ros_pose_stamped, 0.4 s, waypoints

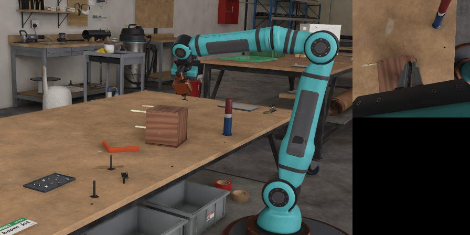R 538 -17 239, 17 -45 -88, -96 -29 -4, 6. Base. Camera -500 1740 555, 51 -83 -21, -85 -53 3
pose: {position: {x: 0.5378, y: -0.0173, z: 0.2391}, orientation: {x: 0.774, y: -0.582, z: 0.210, w: 0.131}}
gripper: {position: 0.0057}
base: {forward: 0.0000, left: 0.0000, turn_left: 0.000}

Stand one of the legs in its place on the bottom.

pose: {position: {x: 0.5297, y: 0.0729, z: 0.2280}, orientation: {x: 0.746, y: -0.539, z: 0.319, w: 0.228}}
gripper: {position: 0.0000}
